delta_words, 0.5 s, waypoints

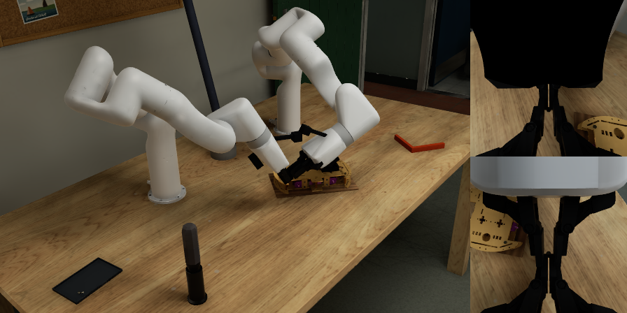R 106 693 1291, 48 87 16, 30 1 -95, 2. L 145 681 1303, -83 50 -26, -30 0 96, 13. Camera 815, -3 44 90, 100 6 0

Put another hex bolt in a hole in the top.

R right 0 close 2 L left 2 close 13
